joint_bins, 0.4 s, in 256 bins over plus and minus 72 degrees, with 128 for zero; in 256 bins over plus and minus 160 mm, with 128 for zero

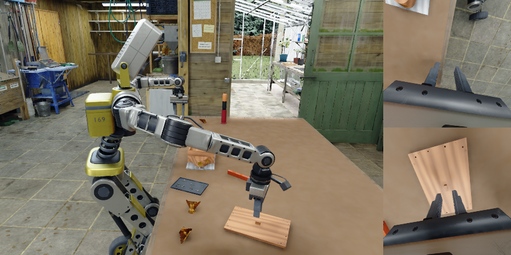R joints 96 63 -119 60 -75 71 -147, 471 -527 68, 0 0 -100, -63 -78 0, 26. L joints 89 83 -85 111 91 -94 99, 369 394 172, 0 0 -100, -94 33 0, 36. Torso joints 367. Base. Camera 65 -1239 646, 22 92 -32, 97 -23 0

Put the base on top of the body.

126 127 128 126 129 127 127 59 128 128 128 128 128 128 128 84 128 128 128 128
